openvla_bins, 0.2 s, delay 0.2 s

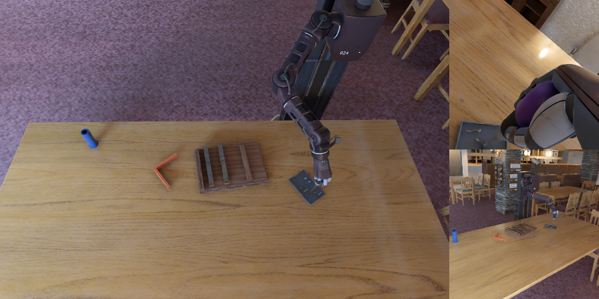R 402 116 1141, 13 50 86, 14 85 -51, 22, tips 13 22 104, 19 55 105, 5 58 104, -8 36 47, -18 35 43. Base. Camera 1180, 2 -52 -85

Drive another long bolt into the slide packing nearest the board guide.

136 125 129 128 137 143 23 128 128 128 128 128 128 128 128 128 128 128 128 128 128 128 128 128 128
